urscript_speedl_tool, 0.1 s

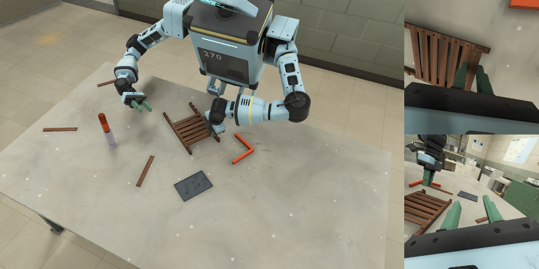R -270 953 963, 64 0 -77, -67 -50 -55, 46. L 46 1044 899, -12 97 21, 49 24 -84, 20. Base. Camera 1118, 0 76 65, 100 0 0

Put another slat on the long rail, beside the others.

speedl(in_tool([0.003, -0.003, -0.008, 0.00, 0.00, 0.00]), a=5) # right
rq_move(149) # right
speedl(in_tool([-0.003, 0.011, 0.030, 0.00, 0.00, 0.00]), a=5) # left
rq_move(255) # left
set_base([0.000, 0.000, 0.00])
